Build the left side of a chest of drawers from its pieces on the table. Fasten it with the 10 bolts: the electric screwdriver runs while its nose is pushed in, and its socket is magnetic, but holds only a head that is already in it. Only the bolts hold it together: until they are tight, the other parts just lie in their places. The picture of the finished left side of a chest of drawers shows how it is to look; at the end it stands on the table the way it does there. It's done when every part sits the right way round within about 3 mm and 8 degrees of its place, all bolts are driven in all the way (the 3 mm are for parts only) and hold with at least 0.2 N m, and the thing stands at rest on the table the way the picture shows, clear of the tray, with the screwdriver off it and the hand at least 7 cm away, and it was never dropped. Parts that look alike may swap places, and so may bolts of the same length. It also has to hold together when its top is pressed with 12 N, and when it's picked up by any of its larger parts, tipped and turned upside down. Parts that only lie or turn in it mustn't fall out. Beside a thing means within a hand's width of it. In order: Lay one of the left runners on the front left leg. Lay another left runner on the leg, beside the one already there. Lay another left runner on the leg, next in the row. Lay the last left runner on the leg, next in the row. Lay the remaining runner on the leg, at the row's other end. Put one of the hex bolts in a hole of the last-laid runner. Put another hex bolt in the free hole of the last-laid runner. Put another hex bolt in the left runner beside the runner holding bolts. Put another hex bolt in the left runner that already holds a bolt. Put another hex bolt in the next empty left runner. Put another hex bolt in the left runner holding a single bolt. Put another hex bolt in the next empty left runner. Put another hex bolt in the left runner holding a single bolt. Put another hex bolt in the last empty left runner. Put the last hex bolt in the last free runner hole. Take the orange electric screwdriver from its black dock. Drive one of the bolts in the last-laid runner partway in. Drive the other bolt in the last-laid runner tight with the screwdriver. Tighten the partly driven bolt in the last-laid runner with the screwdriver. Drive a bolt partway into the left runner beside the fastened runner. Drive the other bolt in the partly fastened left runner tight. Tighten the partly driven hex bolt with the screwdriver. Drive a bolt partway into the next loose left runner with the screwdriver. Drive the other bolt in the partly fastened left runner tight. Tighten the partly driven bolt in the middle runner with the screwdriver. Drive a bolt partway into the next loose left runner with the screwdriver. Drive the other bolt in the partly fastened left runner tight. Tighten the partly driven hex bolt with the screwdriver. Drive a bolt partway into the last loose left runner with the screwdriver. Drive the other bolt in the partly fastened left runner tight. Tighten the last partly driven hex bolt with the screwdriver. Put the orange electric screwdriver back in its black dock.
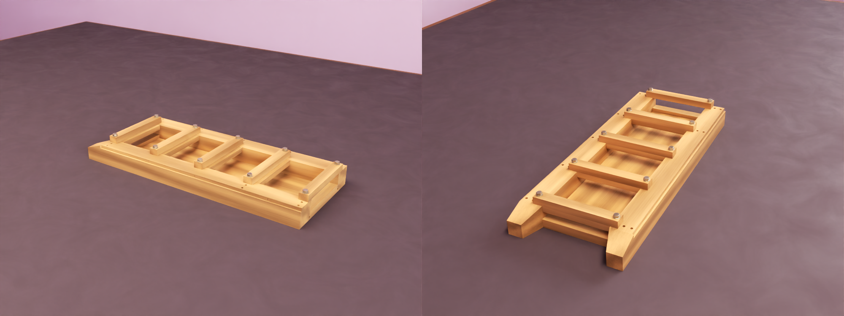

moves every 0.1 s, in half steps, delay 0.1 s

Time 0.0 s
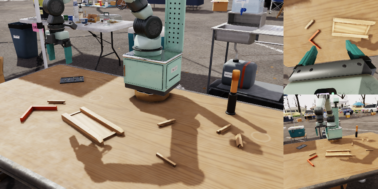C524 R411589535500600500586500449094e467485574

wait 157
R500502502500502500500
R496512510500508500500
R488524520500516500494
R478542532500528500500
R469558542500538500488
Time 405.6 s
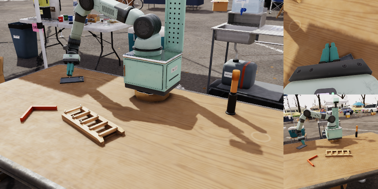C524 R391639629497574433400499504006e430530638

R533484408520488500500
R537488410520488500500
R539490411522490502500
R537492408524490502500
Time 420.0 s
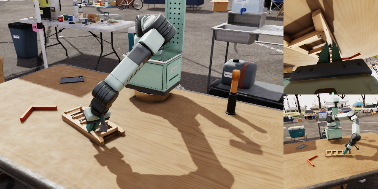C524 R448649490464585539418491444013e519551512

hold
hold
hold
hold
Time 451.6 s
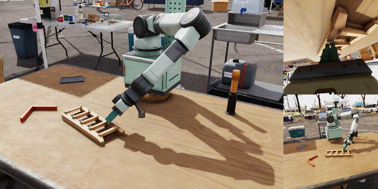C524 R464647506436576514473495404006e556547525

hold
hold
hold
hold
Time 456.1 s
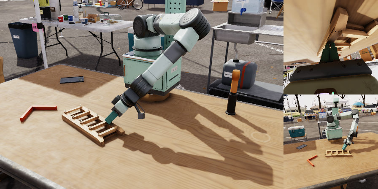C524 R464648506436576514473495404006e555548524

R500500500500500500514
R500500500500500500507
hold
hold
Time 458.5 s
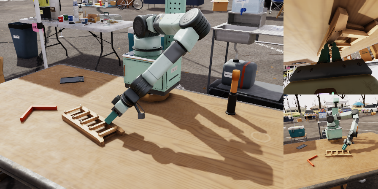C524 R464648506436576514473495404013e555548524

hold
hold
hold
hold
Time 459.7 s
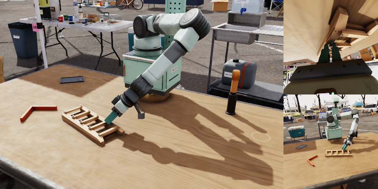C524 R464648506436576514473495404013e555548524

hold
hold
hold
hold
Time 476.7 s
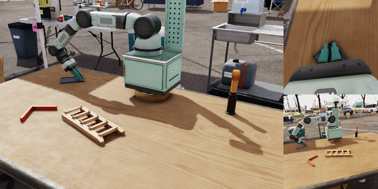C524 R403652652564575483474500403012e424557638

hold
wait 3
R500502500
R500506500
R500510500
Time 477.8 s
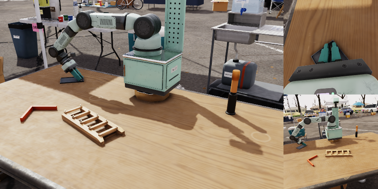C524 R403654652564575483474500403012e424559638

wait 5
R500502500
R500502500500500500488
hold
hold
hold
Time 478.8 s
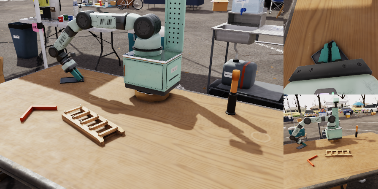C524 R403654652564575483474500403012e424558638

hold
hold
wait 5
Re496502490
hold
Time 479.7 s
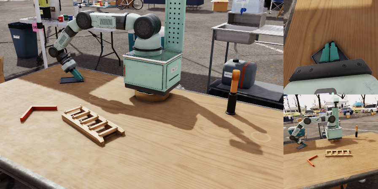C524 R403654652564575483474500403006e424558638

hold
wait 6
R500500500
R500486498
R502468490500496502500
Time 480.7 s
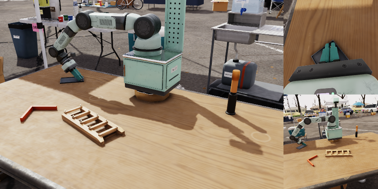C524 R403653652564575483474500403006e423558637

R504454468502486506500
R507450442502478510500
R509456422502470516500
R511464408502464518500
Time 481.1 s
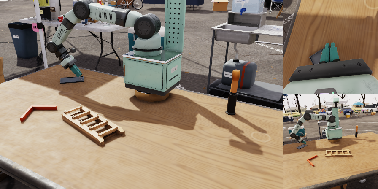C524 R404644643560579491486500401006e423544631

R513472408502462518500
R515476406500460520500
R517478404498458520500
R517478402496456520500
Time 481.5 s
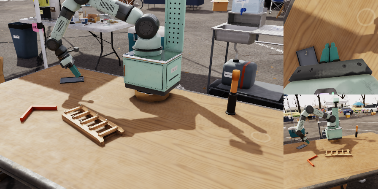C524 R407638623548588508516500401006e426523615

R515482400492454522500
R513486396490452522500
R511494396488452520500
R507500392486450522500
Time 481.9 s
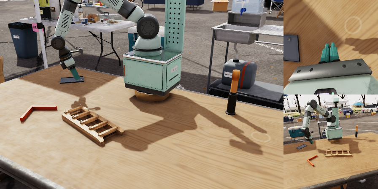C524 R410635601529594516549500413006e433510600

R509500390482448520500e525474458
R513498394482448518500
R521498392478448516500
R527498398478448514500
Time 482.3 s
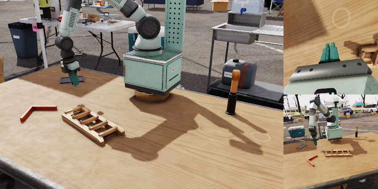C524 R413635577509599511579500439006e438504590

R533498404476448512500
R539500405474448510500
R543502409474450506500
R545502407474450504500
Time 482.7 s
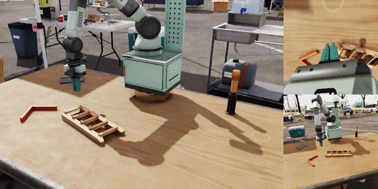C524 R421635556500600494596499474006e442501585

R547502409472450502500
R551502411472450498500
R551502407474450496500
R547500403474452494500
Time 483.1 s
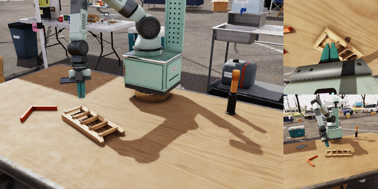C524 R431635536506597475599497512006e439504586

R547500405476456492500
R547500411478458490500
R549502407478458488500
R547502405480460488500
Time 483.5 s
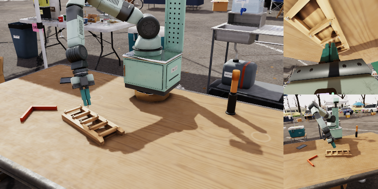C524 R442635516522590463589496545006e429517589

R547504401482462488500
R545504401484464486500
R543508409486466486500e481608462
R539512417486468486500
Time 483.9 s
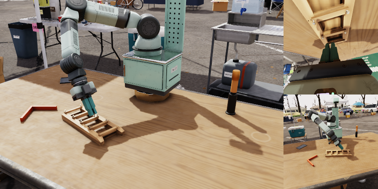C524 R452636495542582462572495569006e421538585

R531520432490474488500
R523526450492482492500
R514528472496490496500
R506524490
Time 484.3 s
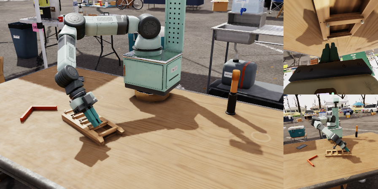C524 R458641481555576465558495581006e421558575

R502516498
hold
hold
hold
hold
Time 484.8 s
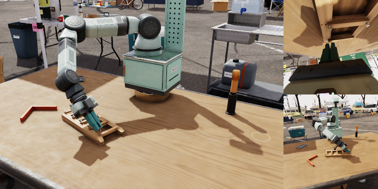C524 R459643481555576465558495581006e421561573

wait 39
R498502500
R496510500
R494516502
R496512502
R498508500
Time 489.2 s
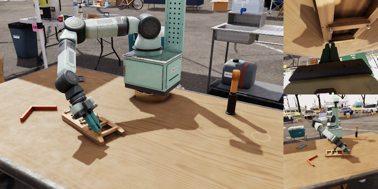C524 R458645481555576465558495581006e421562573

hold
hold
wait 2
Re500492496
hold
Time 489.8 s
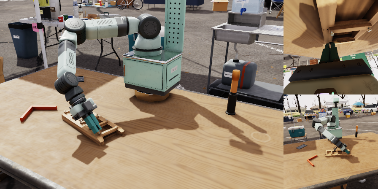C524 R458646481555576465558495581006e421563573

hold
R502502500
R502504500
R500506500
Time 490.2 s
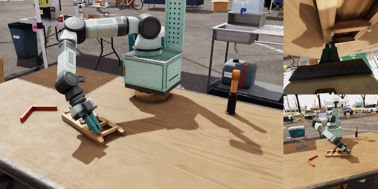C524 R458646481555576465558495581006e421562573

R500506500
R500506500
R500506500
R500506500
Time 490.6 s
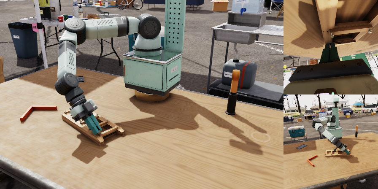C524 R458647481555576465558495581006e421563572

R500504500
R500504500
R500504500
R500500500
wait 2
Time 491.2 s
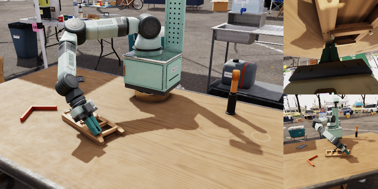C524 R458648481555576465558495581006e421563572

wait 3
R500500500500500500515
R500500500500500500507
hold
hold
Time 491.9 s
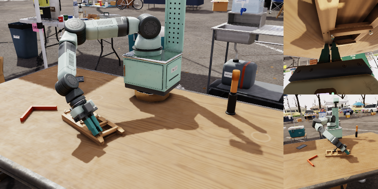C524 R458648481555576465558495581019e421563572

hold
hold
hold
hold
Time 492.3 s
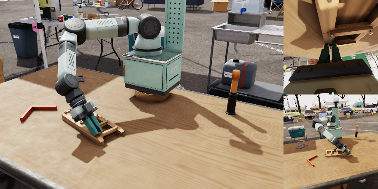C524 R458648481555576465558495581013e421563572

hold
hold
hold
hold
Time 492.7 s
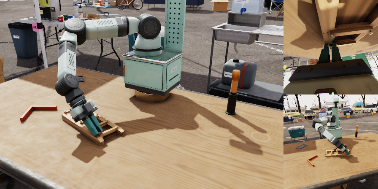C524 R458648481555576465558495581013e421563572

hold
hold
hold
hold
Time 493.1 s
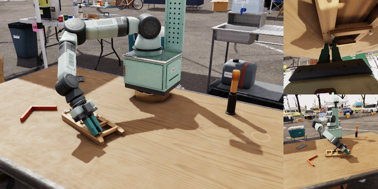C524 R458648481555576465558495581013e421563572

hold
hold
hold
hold
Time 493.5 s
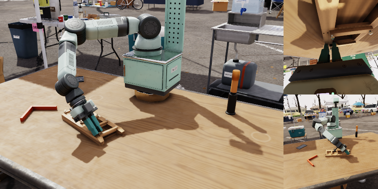C524 R458648481555576465558495581013e421563572

hold
hold
hold
hold
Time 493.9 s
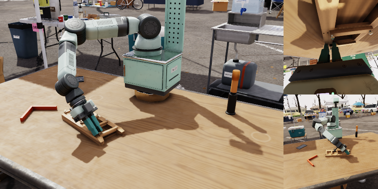C524 R458648481555576465558495581013e421563572

hold
hold
hold
hold
hold
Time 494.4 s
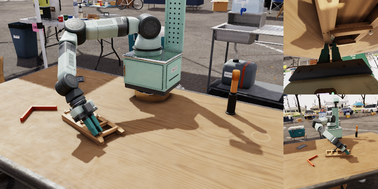C524 R458648481555576465558495581013e421563572

hold
hold
hold
hold
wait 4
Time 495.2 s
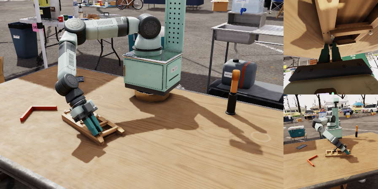C524 R458648481555576465558495581013e421563572

hold
hold
hold
hold
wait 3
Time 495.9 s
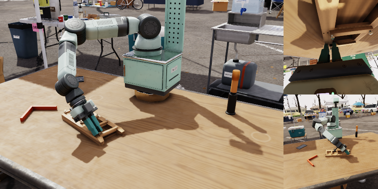C524 R458648481555576465558495581013e421563572

hold
hold
hold
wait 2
R500498500
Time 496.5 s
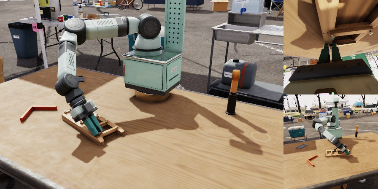C524 R458648481555576465558495581013e421563572

R500484500
R498468502498500502500
R488460522498508506500
R475460546500516508500
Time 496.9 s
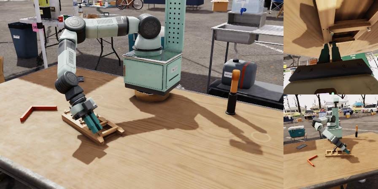C524 R458645481555576465558496581013e421560573

R467470568504524510500
R461484583508530512500
R457494593512534512500
R455496597514534510500
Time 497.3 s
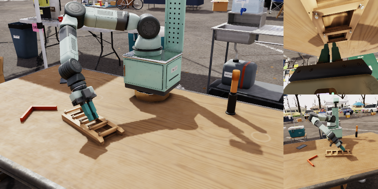C524 R451638495542581458571499570013e420543585

R457494591514534508500
R453494593516536508500
R455498593516538508500
R455504599518540508500
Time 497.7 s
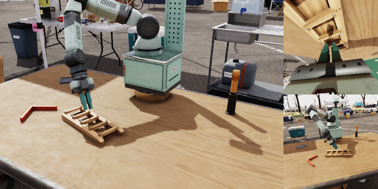C524 R441637515525587458587499549013e425524593

R455502599520540506500
R455498597520542506500
R455496597522546504500
R459494593524546502500
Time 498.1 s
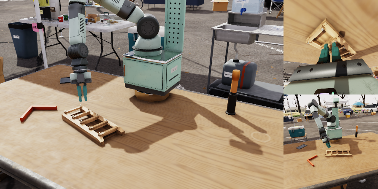C524 R431637537508594466598499519013e433510594

R461494595524546500500
R461496599522546498503
R465500600522546496500
R465502602524548494500
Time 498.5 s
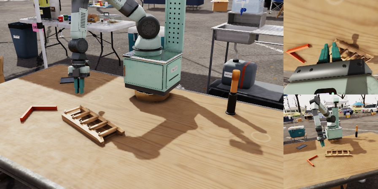C524 R422636558498598481599499484013e439502593

R467502596524548490496
R469500590522548490500
R471498592520548488500
R471494594518548486506
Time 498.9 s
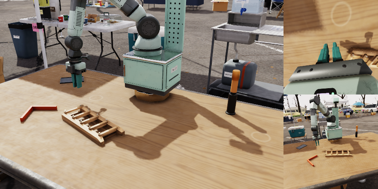C524 R415636579500600498586499449015e440501594

R473492594516546484515
R475492594516544484500
R475498594514544484500
R471504598512544484495
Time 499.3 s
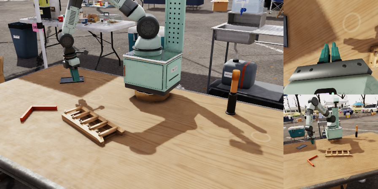C524 R409635599513599509564499423017e437503600

R473508600510542482500
R475510600508540482500
R475514596508538484500
R473518594506536484500
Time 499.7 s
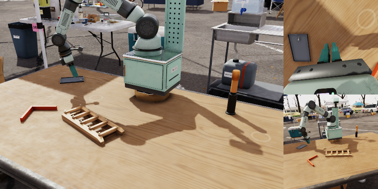C524 R403636620528595510536499407012e432512610

R473520594504532484500
R473520596502532484500
R475522592502532486500
R477526586502530488500
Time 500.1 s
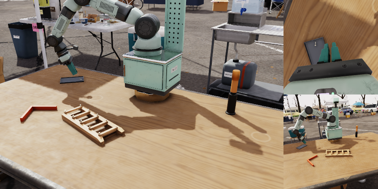C524 R397640641542591503510499400012e426527622

R479528572500524490500
R483528558500518492500
R490526534500512494500
R494524516
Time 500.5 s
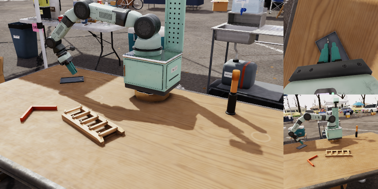C524 R393645657549587495491499400012e423545633

R496514504
hold
R500500500
hold
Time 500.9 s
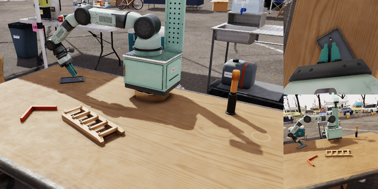C524 R392649659550586494489500401012e423551634

hold
hold
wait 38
R504502498
R518504496500498500500
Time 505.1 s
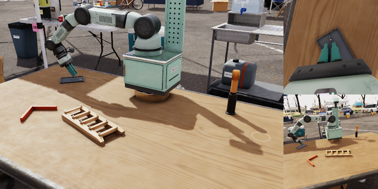C524 R392649659550586494489500401012e423551634

R532504496500496500500
R540508497500494500500
R540510495500494500500
R526516494500496500500
